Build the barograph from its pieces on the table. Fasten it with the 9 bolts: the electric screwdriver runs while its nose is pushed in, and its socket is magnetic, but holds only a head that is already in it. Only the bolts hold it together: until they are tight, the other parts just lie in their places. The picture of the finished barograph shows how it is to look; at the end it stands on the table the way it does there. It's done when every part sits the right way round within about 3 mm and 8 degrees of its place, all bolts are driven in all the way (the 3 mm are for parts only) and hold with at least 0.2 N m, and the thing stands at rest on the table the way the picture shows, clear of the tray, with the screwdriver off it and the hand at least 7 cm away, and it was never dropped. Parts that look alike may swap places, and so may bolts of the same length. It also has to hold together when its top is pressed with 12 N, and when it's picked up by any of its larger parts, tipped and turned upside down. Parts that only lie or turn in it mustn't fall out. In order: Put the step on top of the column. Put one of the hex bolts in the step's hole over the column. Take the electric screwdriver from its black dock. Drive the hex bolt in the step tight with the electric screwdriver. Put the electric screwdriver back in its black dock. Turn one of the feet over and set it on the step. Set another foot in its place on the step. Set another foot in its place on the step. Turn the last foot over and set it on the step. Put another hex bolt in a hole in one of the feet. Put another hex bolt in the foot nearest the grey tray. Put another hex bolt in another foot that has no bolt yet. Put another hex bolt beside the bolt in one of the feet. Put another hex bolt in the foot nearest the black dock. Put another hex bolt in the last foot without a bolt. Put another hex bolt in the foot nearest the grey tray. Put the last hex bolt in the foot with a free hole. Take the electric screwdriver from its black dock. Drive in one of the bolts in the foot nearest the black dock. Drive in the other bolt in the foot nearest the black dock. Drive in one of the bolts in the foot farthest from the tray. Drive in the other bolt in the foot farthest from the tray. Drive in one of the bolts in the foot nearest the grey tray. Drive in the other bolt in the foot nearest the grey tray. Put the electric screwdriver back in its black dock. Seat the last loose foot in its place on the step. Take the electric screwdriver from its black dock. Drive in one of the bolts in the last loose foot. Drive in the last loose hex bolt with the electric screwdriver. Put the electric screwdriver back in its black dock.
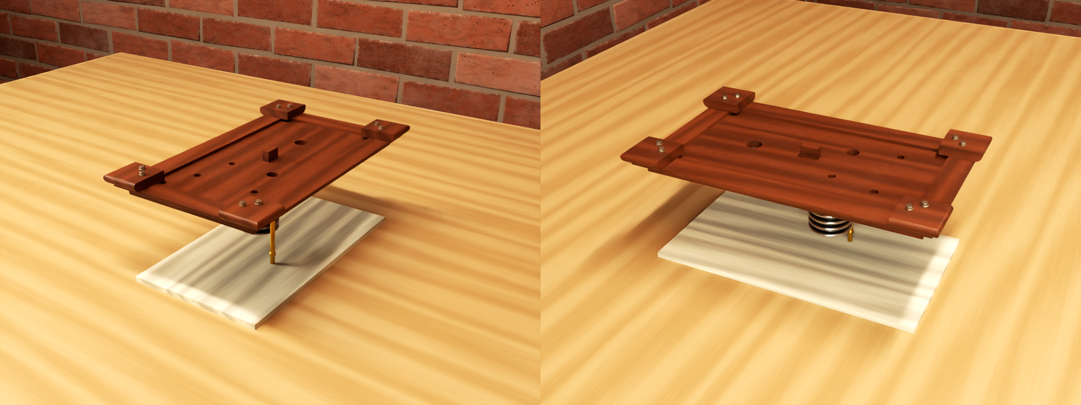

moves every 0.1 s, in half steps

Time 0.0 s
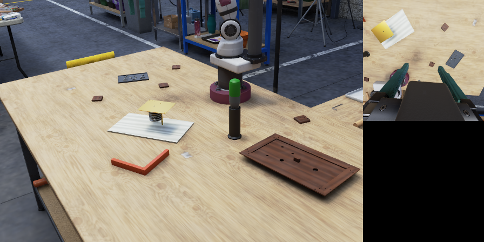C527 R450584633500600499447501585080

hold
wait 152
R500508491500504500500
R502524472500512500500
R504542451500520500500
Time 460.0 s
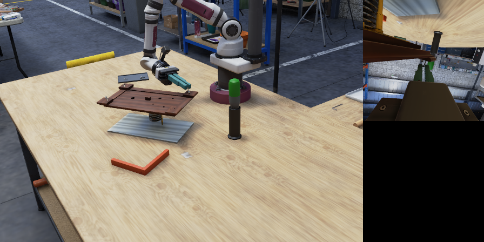C527 R496636572559514421579511561006

R500500500
R500504500
R502506499
hold
R502506499
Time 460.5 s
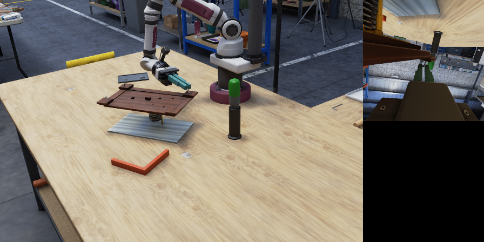C527 R496636572559514421579511561006

hold
hold
hold
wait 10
R502504499
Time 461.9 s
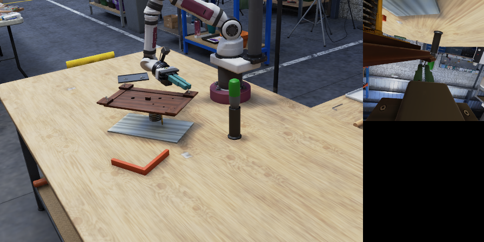C527 R496636572559513420579511560006

R500500500
R500496500
hold
R500500500
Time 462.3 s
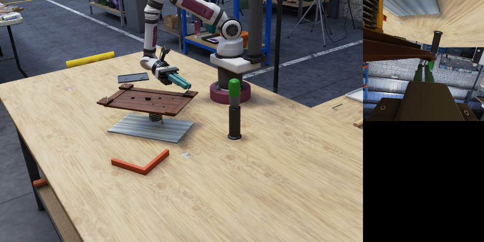C527 R496635572559514421579511561006

R501502502
R501504502
R500506500
hold
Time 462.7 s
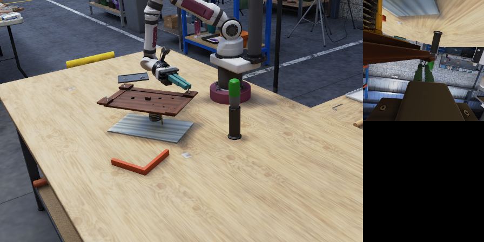C527 R496636572559514421579511561006

hold
hold
hold
hold
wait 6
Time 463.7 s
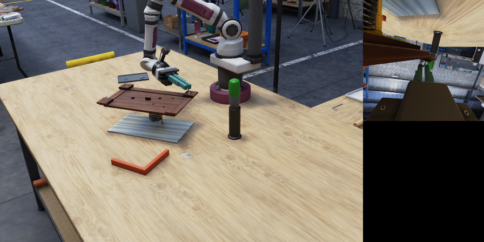C527 R496636572559513421579511561006

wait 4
R500500500
R500496500
hold
R499500498
